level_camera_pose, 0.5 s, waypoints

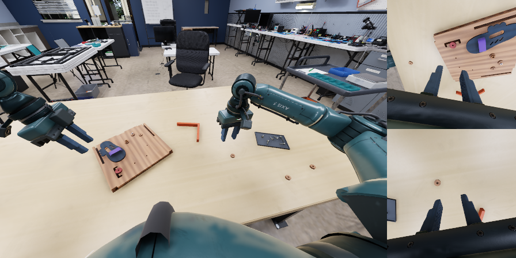R 141 367 364, -3 100 0, -96 -3 -28, 37. L -334 299 265, 33 94 8, -21 0 98, 34. Base. Head -12 42. Camera 492, 0 67 75, 100 0 0
R535592341497600500404497472037 L417575316533594508479500598034 B500500500 E500500

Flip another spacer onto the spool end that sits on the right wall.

R505597329477597495434481427034 L416575316
